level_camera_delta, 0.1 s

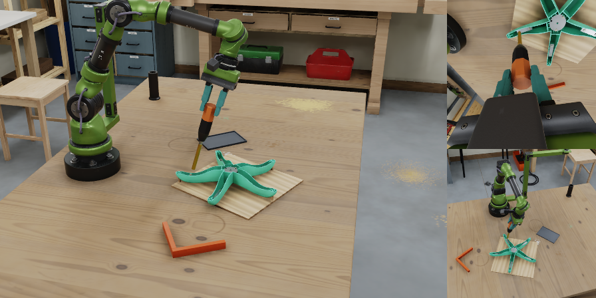R -40 570 1434, -31 94 -14, 93 27 -24, 31. Camera 809, 0 44 90, 100 1 0

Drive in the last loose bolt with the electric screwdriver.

R497509496500500501490
